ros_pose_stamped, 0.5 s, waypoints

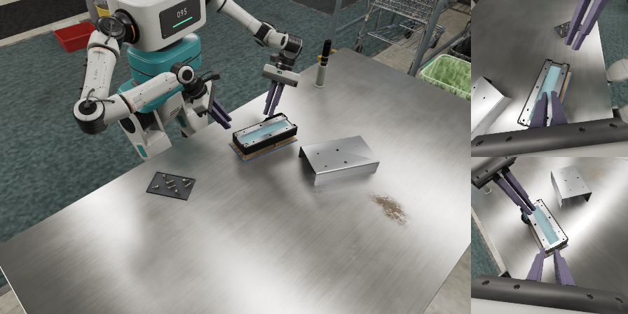R 413 -92 898, 37 40 -84, 52 -84 -16, 22. L 492 62 884, 5 -54 -84, -100 -7 -1, 10. Base. Camera 1042 -913 1745, -41 58 -70, 81 59 1
right_pose: {position: {x: 0.4132, y: -0.0917, z: 0.8978}, orientation: {x: -0.927, y: -0.243, z: -0.242, w: 0.151}}
right_gripper: {position: 0.0225}
left_pose: {position: {x: 0.4920, y: 0.0622, z: 0.8837}, orientation: {x: 0.702, y: -0.653, z: 0.211, w: 0.190}}
left_gripper: {position: 0.0101}
base: {forward: 0.0000, left: 0.0000, turn_left: 0.000}

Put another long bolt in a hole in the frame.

right_pose: {position: {x: 0.3898, y: -0.1841, z: 0.8784}, orientation: {x: -0.944, y: 0.094, z: -0.156, w: 0.276}}
left_pose: {position: {x: 0.4919, y: 0.0620, z: 0.8838}, orientation: {x: 0.702, y: -0.653, z: 0.210, w: 0.189}}
